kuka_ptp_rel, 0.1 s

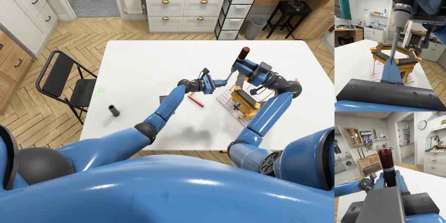R joints 40 16 104 92 -90 -60, 550 -320 377, 63 77 3, 77 -63 0, 30. L joints -35 29 63 80 -45 98, 551 -306 235, 18 -98 -10, -98 -18 0, 1. Torso joints 681. Base. Head 0 64. Camera 93 0 826, 44 0 -90, 0 -100 0

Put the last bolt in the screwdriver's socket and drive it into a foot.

R: GRIP(0.0)
L: PTP_REL {A1 -0.01, A2 0.01, A3 -0.14, A4 0.13, A5 0.03, A6 -0.19}
L: GRIP(0.0)
